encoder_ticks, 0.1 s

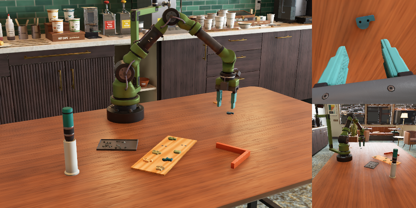R joints -28 37 -10 94 -8 59 100, 432 160 53, 0 0 -100, 98 -20 0, 55. Camera 664 -1599 605, -29 91 -30, 95 31 0
1731,2466,1931,3113,1956,2720,3191,55

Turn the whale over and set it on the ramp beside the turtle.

1707,2513,1934,3052,1959,2732,3220,55
